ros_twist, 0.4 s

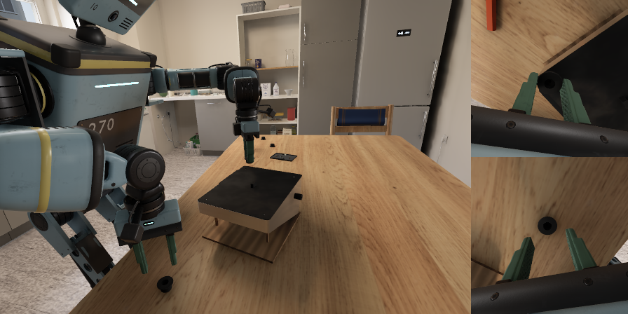R 394 -274 71, 0 0 -100, -82 -57 0, 46. L 499 113 159, 0 0 -100, 43 -90 0, 33. Base. Camera 668 -590 419, -27 90 -34, 96 27 -7

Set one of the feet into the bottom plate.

right_twist: {linear: {x: 0.000, y: 0.000, z: 0.000}, angular: {x: 0.00, y: 0.00, z: 0.00}}
right_gripper: {position: 0.046}
left_twist: {linear: {x: 0.009, y: -0.021, z: -0.005}, angular: {x: 0.00, y: 0.00, z: 0.00}}
left_gripper: {position: 0.029}
cmd_vel: {linear: {x: 0.000, y: 0.000}, angular: {z: 0.000}}
